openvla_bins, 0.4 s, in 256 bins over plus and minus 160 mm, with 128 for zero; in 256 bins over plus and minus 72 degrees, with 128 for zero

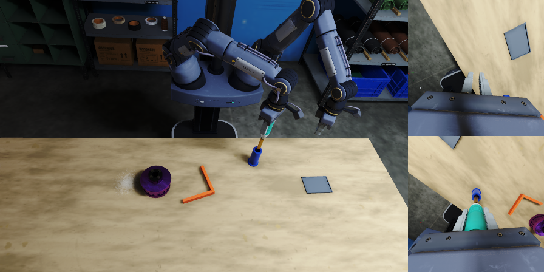R 238 -29 1031, -8 63 77, -66 55 -52, 35. L 486 -23 1154, -8 63 77, -44 67 -60, 14. Base. Camera 987, 8 -63 -77

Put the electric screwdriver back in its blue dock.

124 148 151 128 128 128 0 128 128 128 128 128 128 31 128 128 128
